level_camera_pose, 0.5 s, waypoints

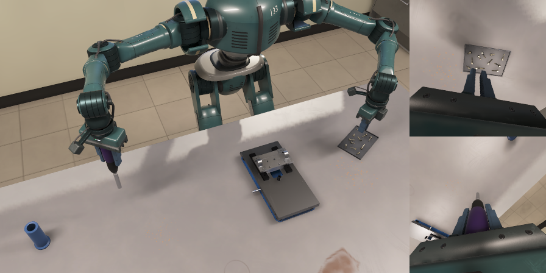R -265 812 636, 0 100 0, -94 0 33, 35. L 570 986 912, -1 100 0, 74 1 67, 11. Base. Camera 1091, 0 75 66, 100 0 0
R434703409500600500406500533035 L643747478499600500574501567011 B500500500

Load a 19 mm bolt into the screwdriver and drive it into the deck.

R434703409500600500406500533000 L647752479499600499571501571012
